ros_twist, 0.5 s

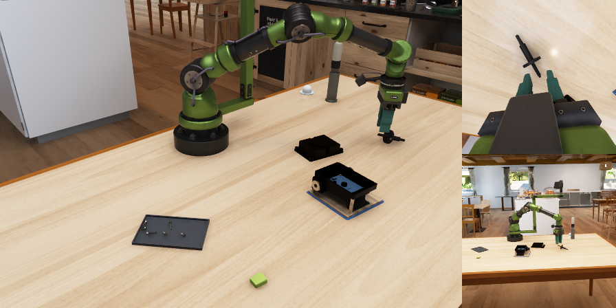R 370 412 64, 0 0 -100, 64 -77 0, 32. Camera 875 -647 553, -66 58 -48, 66 75 0

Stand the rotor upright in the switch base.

twist: {linear: {x: 0.038, y: 0.073, z: 0.041}, angular: {x: -0.01, y: 0.01, z: 0.48}}
gripper: {position: 0.032}
